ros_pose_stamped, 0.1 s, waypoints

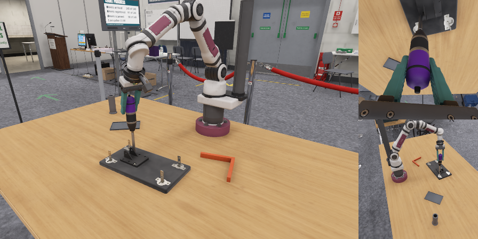R 413 -120 958, -10 -39 -91, 97 -25 0, 36. Camera 907 504 1232, -73 -57 -38, -62 79 0
pose: {position: {x: 0.4133, y: -0.1202, z: 0.9581}, orientation: {x: 0.773, y: 0.599, z: -0.165, w: 0.127}}
gripper: {position: 0.0358}

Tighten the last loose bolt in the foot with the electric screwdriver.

pose: {position: {x: 0.4131, y: -0.1202, z: 0.9567}, orientation: {x: 0.772, y: 0.600, z: -0.167, w: 0.129}}
gripper: {position: 0.0261}
